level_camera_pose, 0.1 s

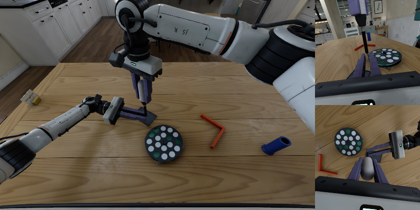R -52 331 317, 0 100 0, -82 0 58, 33. L -63 464 319, 98 11 -18, -18 0 -98, 14. Base. Head 0 50. Camera 547, 0 77 64, 100 0 0
R487583329500600500418500558033 L484616330598511482482500402014 B500500500 E500500

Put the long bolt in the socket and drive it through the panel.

R487582329500600500418500558000
